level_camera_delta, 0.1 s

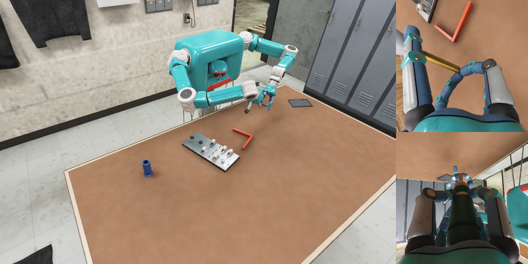R 329 648 1040, 44 64 63, -30 -56 77, 28, tips 0 -21 122, 22 0 122, 0 20 123, -19 0 122. L 395 747 1127, -38 76 -52, -65 17 74, 0, tips 0 6 111, 82 0 119, 0 -7 111, -75 0 122. Base. Camera 895, 0 65 76, 100 0 0

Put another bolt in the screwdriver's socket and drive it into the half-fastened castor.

R499498498500500500485t500531479i457495462m501459466r541495465 L502504503499502499507t500505500i501500499m500496500r500500500 B500500500
